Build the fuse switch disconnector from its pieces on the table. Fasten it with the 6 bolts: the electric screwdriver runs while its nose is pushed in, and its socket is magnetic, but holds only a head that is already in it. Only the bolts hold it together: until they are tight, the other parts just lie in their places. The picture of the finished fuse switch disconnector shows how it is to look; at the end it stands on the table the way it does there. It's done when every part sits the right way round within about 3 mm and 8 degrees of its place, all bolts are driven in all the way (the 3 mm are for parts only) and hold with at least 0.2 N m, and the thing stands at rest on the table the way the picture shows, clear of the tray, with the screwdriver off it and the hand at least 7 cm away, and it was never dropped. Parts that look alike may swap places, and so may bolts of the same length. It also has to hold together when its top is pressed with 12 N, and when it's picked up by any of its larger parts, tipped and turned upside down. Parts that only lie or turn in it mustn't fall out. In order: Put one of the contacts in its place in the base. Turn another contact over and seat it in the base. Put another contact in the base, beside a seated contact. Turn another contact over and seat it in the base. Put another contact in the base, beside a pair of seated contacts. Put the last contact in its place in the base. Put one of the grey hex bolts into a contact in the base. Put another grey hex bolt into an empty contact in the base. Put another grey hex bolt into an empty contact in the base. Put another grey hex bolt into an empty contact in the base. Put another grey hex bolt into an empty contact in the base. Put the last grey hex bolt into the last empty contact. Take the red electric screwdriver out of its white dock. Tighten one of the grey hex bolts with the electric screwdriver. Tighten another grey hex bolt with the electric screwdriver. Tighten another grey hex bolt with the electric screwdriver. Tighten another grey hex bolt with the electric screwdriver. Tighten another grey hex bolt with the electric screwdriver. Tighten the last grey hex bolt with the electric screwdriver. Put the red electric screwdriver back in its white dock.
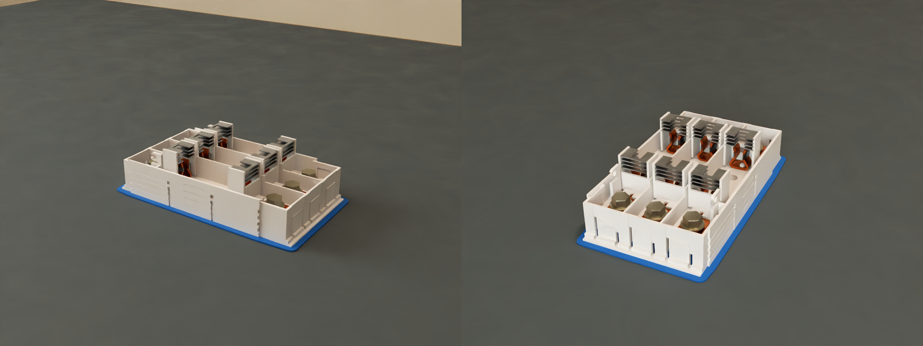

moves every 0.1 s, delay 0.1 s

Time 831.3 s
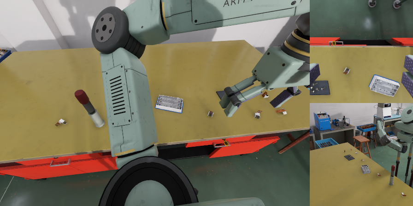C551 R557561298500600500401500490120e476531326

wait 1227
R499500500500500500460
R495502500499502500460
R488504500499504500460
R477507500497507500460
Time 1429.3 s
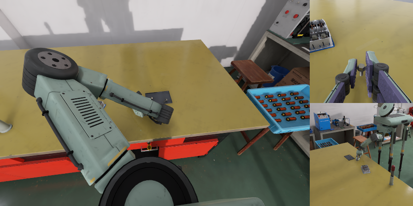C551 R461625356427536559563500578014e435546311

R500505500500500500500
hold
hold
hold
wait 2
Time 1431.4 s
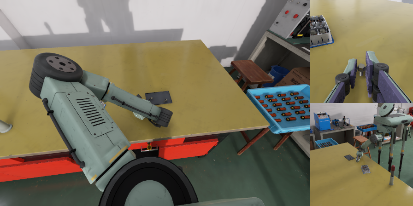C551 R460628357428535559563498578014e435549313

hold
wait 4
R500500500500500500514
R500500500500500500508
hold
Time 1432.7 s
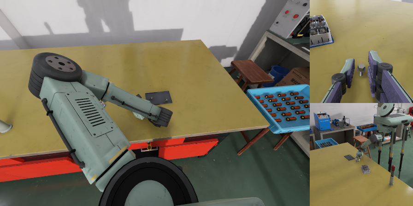C551 R460627357428537559563498578022e434548311

R499498501492496489500
R498498501491496487500
R498498501490496486500
R498498502490496485500e479500473
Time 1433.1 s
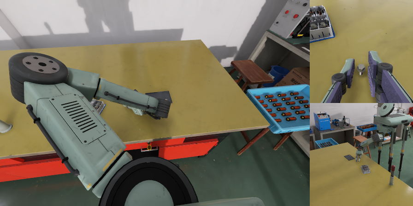C551 R460627357432554550558498581022e428544303

R499498502490495484500e476512473
R498498501490495484500
R498498501491496485500
R498498501491496485500
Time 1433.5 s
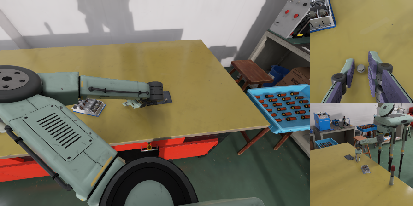C551 R459625357443574536552498585022e420547293

R498499501491496484500
R497499502491495484500
R497500502492496485500
R498500502492496484500
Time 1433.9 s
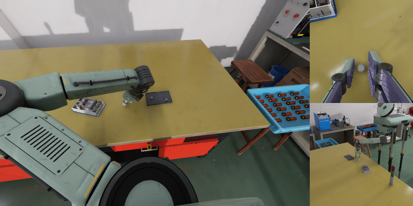C551 R458625358459588523546499589022e416551287

R498500502492496484500
R498500502493496484500
R497501501493495484500
R497502501493496484500
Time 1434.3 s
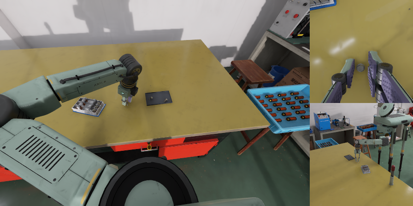C551 R458625359477597512542499591022e413555284

R497502501493496485500
R498501501495497489500
R498501500497498492500
R499501500498499496500
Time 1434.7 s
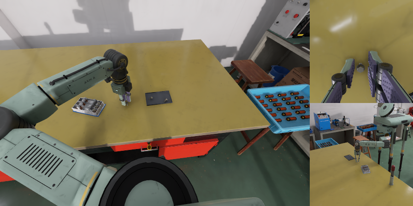C551 R457625359497600502536499593022e411562281

hold
hold
hold
hold
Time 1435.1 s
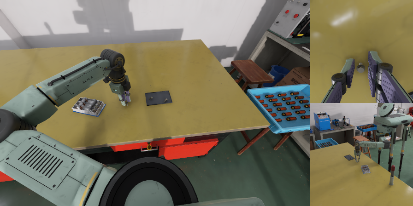C551 R456625359500600500535500594022e410563281

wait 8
R501500499e500496499
R502500498
hold
hold
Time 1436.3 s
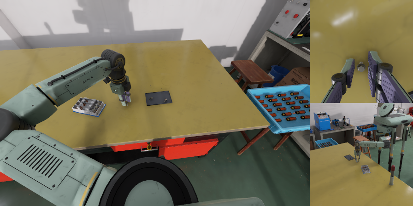C551 R457626359500600500535500594022e410562281

R501501500500500500485
hold
R500500500
hold
hold
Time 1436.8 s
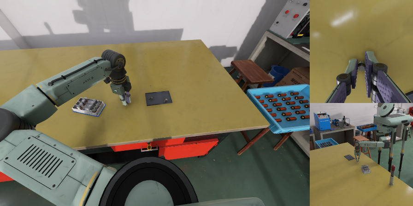C551 R457626359500600500535500593010e410563281

hold
R500500500500500500497
R500500500500500500497
R500500500500500500497
R500500500500500500497
R500500500500500500497
R500500500500500500497
R500500500500500500497
R500500500500500500497
R500500500500500500497
R500500500500500500497
R500500500500500500497
R500500500500500500497
R500500500500500500497
R500500500500500500497
R500500500500500500497
R500500500500500500497
hold
R500500500500500500497
hold
R500500500500500500497
R500500500500500500497
R500500500500500500497
R500500500500500500497
hold
R500500500500500500497
R500500500500500500497
R500500500500500500497
R501498500500500500497
R501495500500500500497
R500489500500500500497
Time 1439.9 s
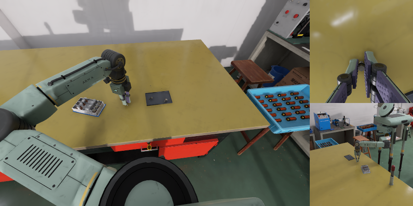C551 R457625359500600500535500593009e411562281

R500484500
R498479500500500500497
R496476500
R489477501500498500500e500487494
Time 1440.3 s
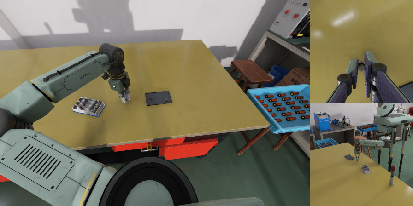C551 R456617359500600501535499594009e411559280

R480482501500496500500
R470489502500493500500
R461495503500491500500e496499487
R455499503500490500500
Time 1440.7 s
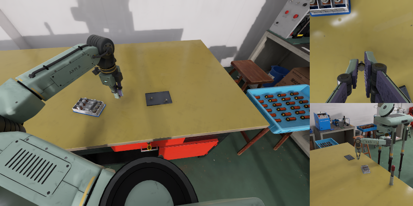C551 R445612360500600501527499596009e410557276

R451500502500489500500
R451500502500489501500e497501489
R452501502500489501500
R452500503501489501500
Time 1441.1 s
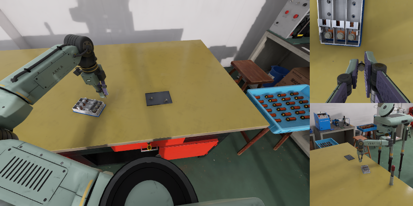C551 R426612361500600500512500599009e408558272

R450501502501489501500e499501495
R450501503501490501500
R452500503500490501500
R458503503500491501497e500502505
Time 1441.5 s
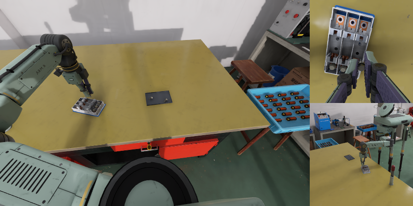C551 R405612362500600501497499600009e408559271

R467508503500492501500
R477512502501494501500
R487515502
R494513501
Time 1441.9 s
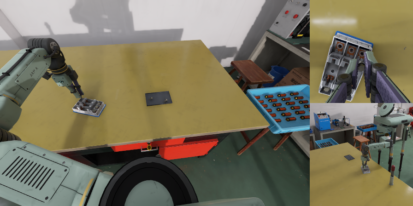C551 R395616363499600501489499599009e408561273

R498511500
R499507500
hold
hold
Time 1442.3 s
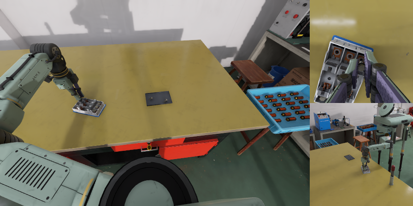C551 R394620363499600501489498599009e408564273

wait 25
R500501500499499499500
R499502500
R499504500
R499505500
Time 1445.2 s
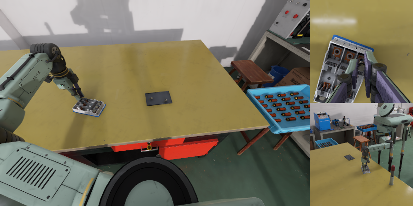C551 R394620363500600501488499599009e408564273

R500504500
R500503500
hold
R500501500
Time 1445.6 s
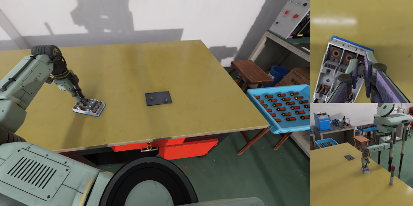C551 R394622363500600500488499599009e408565273

R500501500
R500502500
R500503500
R501503500e501497501
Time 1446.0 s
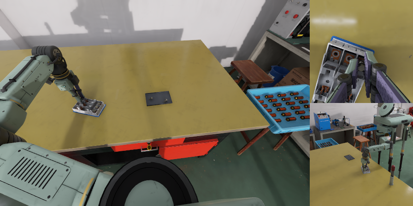C551 R394623363500600501488499599009e408566273

R501502500
R500501500
R500501500499500500497
R500501500
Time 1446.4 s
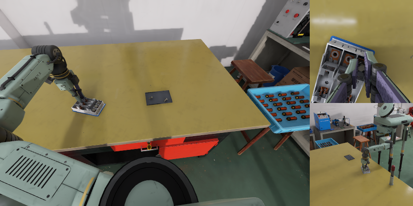C551 R394622363500600501488499599009e408563273

R500500500500500500497
R500500500500500500497
hold
R500501500500500500500
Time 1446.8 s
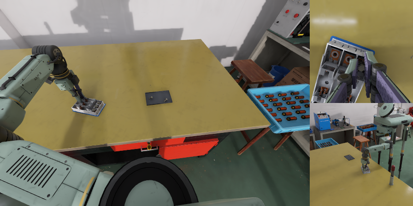C551 R394622363500600500488500599009e408563274

hold
hold
hold
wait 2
R500500500500500500507
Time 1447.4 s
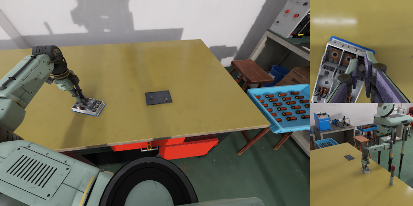C551 R394622363500600500488500599009e408563274

hold
hold
hold
hold
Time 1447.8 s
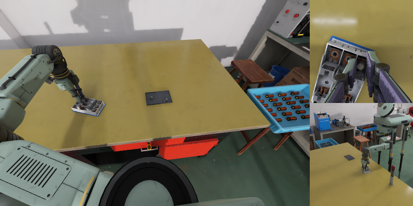C551 R394622363500600500488500599016e408563274

hold
hold
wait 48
R500498500
R500494500
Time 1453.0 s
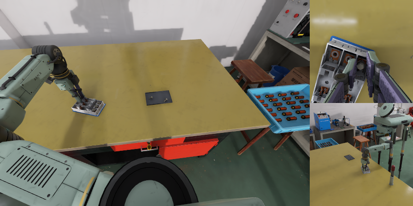C551 R394622363500600500488500599016e408563274

R500488500
R501482500500498500500
R507480501500493500500
R514482501500487499500
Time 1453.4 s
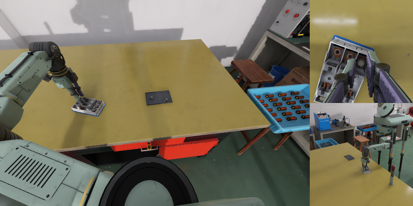C551 R394618363500600500487500599017e408561274

R523487502500478499500e502489498
R530493502500470499505
R536498503501464499500e502491498
R539501503501460499500
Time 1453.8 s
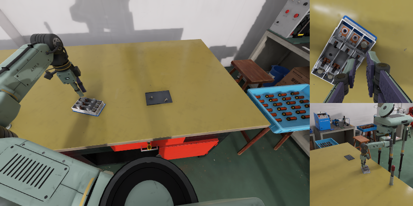C551 R403612363501600500460500591017e409557273

R539501503501459499500
R542500505501458498500e502490503
R542501505501458499500
R543501505501458499500e505486507
